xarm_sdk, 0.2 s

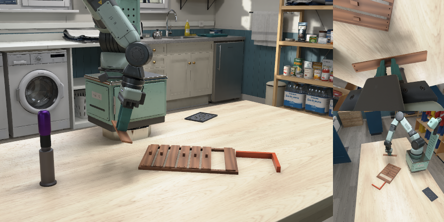R 315 -215 903, -11 -22 -97, 93 -38 -2, 17. Camera 1345 -840 1243, -77 59 -24, 61 79 1
arm.set_servo_cartesian([315.4, -214.8, 903.0, -179.0, 14.1, 68.0])
arm.set_gripper_position(153)

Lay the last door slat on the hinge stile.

arm.set_servo_cartesian([331.1, -193.1, 903.1, -176.3, 12.6, 83.7])
arm.set_gripper_position(105)
